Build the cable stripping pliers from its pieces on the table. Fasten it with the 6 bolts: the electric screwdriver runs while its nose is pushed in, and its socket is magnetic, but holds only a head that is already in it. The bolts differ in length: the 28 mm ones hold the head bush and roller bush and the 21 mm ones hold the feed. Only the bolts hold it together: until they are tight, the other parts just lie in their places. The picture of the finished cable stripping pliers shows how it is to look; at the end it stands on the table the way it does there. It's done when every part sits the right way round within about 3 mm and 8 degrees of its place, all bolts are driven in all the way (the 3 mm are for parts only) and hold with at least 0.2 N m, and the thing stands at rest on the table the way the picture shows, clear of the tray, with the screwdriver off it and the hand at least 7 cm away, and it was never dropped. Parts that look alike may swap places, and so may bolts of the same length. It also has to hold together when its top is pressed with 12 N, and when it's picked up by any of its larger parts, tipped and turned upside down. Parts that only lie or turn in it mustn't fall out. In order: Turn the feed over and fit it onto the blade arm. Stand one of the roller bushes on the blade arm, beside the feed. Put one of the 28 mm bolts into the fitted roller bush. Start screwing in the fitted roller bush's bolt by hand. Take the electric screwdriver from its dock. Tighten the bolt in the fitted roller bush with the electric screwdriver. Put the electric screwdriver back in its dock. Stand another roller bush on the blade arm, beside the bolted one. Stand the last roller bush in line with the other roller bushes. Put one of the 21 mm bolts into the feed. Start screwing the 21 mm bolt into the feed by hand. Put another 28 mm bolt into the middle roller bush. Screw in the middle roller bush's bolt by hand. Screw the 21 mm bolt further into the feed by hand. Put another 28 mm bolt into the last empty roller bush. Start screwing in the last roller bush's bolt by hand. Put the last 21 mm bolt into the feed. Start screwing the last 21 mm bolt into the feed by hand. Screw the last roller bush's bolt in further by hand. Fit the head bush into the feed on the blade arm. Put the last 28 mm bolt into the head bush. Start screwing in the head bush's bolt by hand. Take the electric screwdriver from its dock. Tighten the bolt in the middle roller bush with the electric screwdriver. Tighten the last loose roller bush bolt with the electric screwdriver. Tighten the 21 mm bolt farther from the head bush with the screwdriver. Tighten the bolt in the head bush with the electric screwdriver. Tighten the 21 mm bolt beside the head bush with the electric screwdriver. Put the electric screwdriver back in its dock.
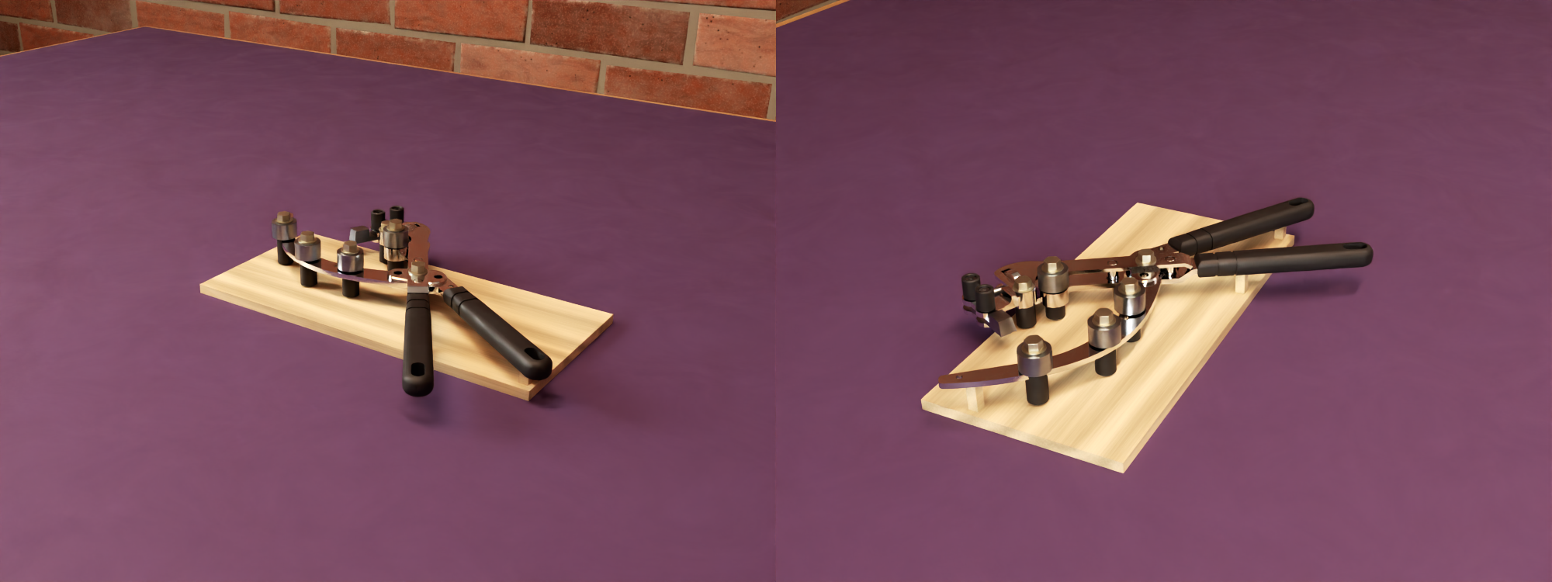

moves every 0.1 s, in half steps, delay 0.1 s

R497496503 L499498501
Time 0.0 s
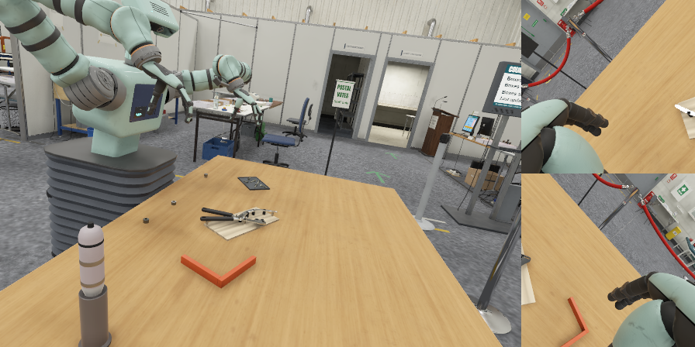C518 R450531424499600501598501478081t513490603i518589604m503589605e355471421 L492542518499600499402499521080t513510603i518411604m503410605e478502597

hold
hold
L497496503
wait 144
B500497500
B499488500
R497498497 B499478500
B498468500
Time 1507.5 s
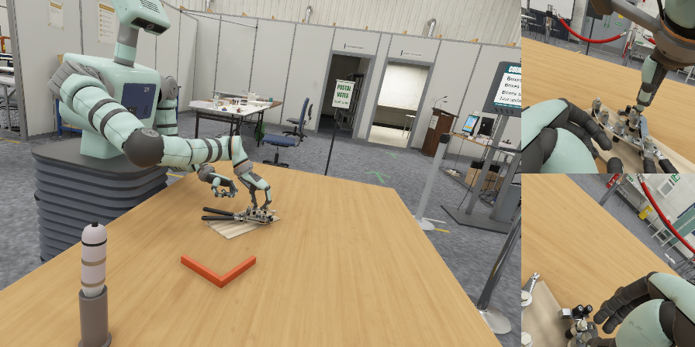C518 R513599465509600502595492469013t512526604i519552605m505552605e435549415 L485603480527550417405500469004t515473590i515448591m505464562e412601569

R497496500491410497500
R499498501490408499500
R499498501492410500500
R500494500493414499500
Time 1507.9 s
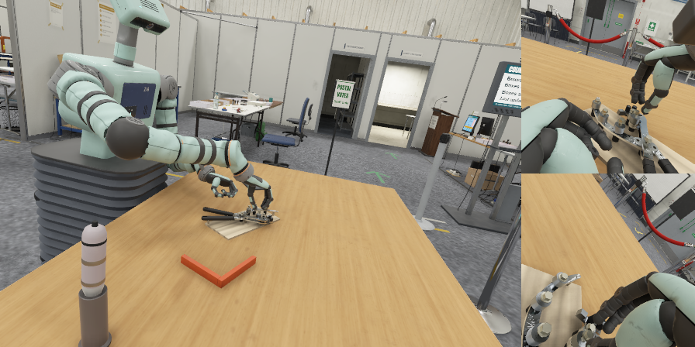C518 R513599466509600500592492538013t512526604i519552605m505552605e433540409 L485603480527550417405500469004t515473590i515448591m505464562e412601569

R503492497491416497500
R501494499491416497500
R497494503493416499500
R496494504496428499500
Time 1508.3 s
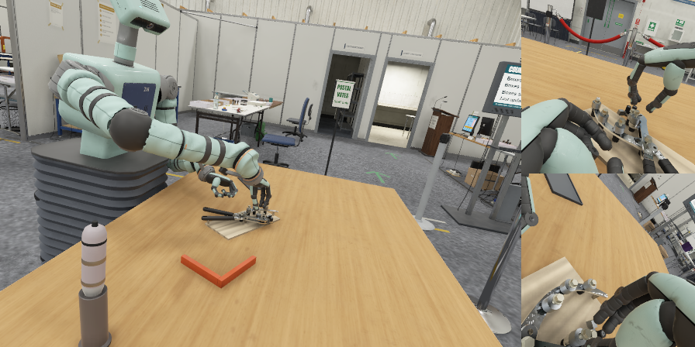C518 R514599466510599499551495586013t512526604i519552605m505552605e436542413 L485603480527550417405500469004t515473590i515448591m505464562e412601569

R497496503497450500500
R497500503497476500500
R499504501
R499512501500498500500
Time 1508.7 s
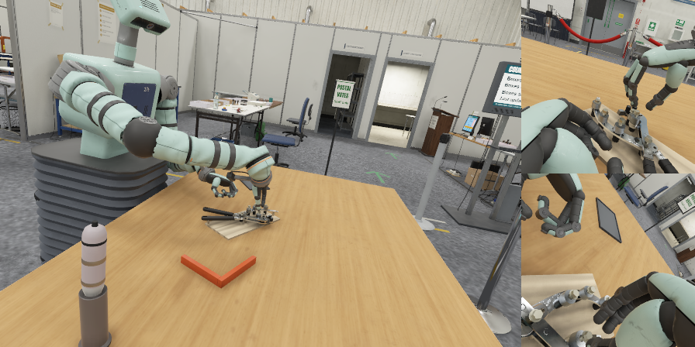C518 R514599466511599501522497597013t512526604i519552605m505552605e438544417 L485603480527550417405500469004t515473590i515448591m505464562e412601569

R500514500
R499510499
R497506500
hold
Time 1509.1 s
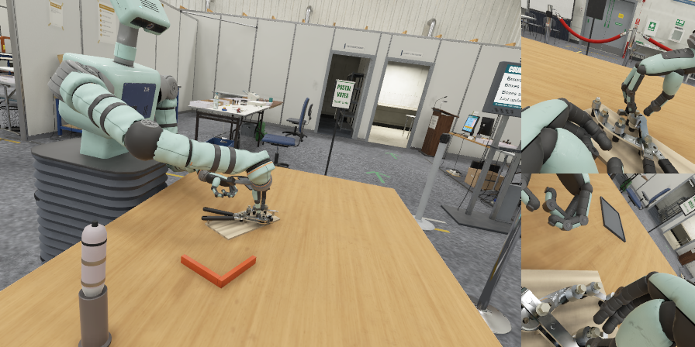C518 R514602466510599501521496598013t512526604i519552605m505552605e439546419 L485603480527550417405500469004t515473590i515448591m505464562e412601569

R497498503
Rt501504500i501498500m500498500
Rt501505500i501496500m500496500
Ri500496500
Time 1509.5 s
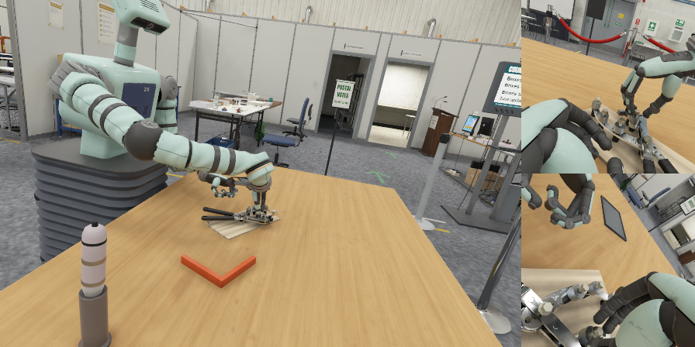C518 R514603466510599501521496598013t512527604i520552605m505552605e439546419 L485603480527550417405500469004t515473590i515448591m505464562e412601569

Rt500502500
Rt500504499
Rt500504499
R499496501500506500500i500499500m500499500
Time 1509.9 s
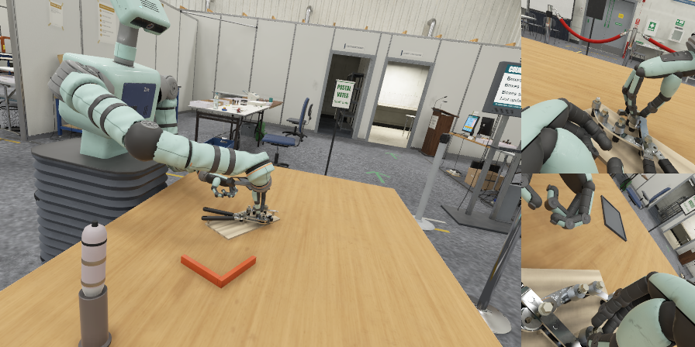C518 R514603466510599501521496598005t513532604i520549605m505549605e439546419 L485603480527550417405500469004t515473590i515448591m505464562e412601569

R499496501503522500500i500498499
R497496500504544501500m500498499
R499496499504568501500e483470460
R497498500507584501500t500503499
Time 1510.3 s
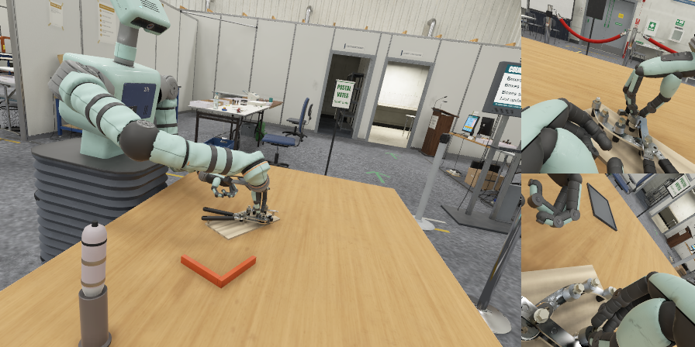C518 R514603466510600500546495589003t513532604i520548605m505549605e436543412 L485603480527550417405500469004t515473590i515448591m505464562e412601569

R494498503510582501500e492466479
R495496506511576500500m500499500e484518491
R497498506510580501500e482558502
R500498500510588501500
